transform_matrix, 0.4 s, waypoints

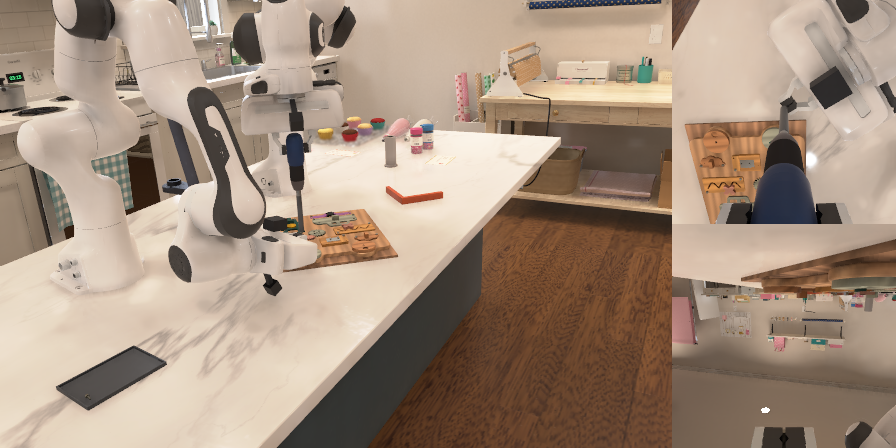R 486 -211 108, 23 96 -15, -97 23 0, 2. L 490 -200 300, 1 -1 -100, -77 -64 0, 34. Camera 1167 -1151 567, -50 80 -35, 86 51 -6
right matrix: -0.037 -0.972 0.230 0.486 -0.148 0.233 0.961 -0.211 -0.988 0.001 -0.153 0.108; gripper: 0.002
left matrix: 0.636 -0.772 0.008 0.490 -0.772 -0.636 -0.013 -0.200 0.015 0.002 -1.000 0.300; gripper: 0.034

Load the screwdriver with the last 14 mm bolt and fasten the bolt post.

right matrix: -0.032 -0.980 0.197 0.487 -0.151 0.199 0.968 -0.211 -0.988 0.001 -0.154 0.111; gripper: 0.000
left matrix: 0.636 -0.772 0.008 0.490 -0.772 -0.636 -0.013 -0.200 0.015 0.002 -1.000 0.301; gripper: 0.025
